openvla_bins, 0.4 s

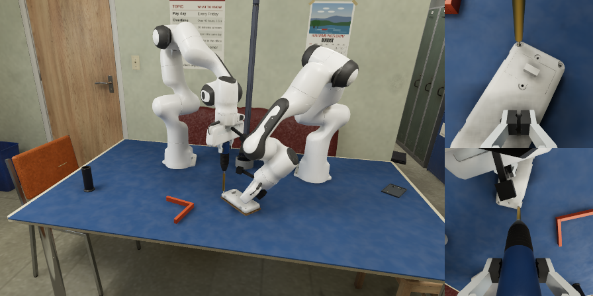R 11 0 1215, -3 93 36, -64 26 -72, 37. L 95 199 1250, -60 61 52, 41 -32 85, 4. Camera 681, 2 -93 -36

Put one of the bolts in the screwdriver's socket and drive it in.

127 127 129 128 128 128 86 128 128 128 128 128 128 22
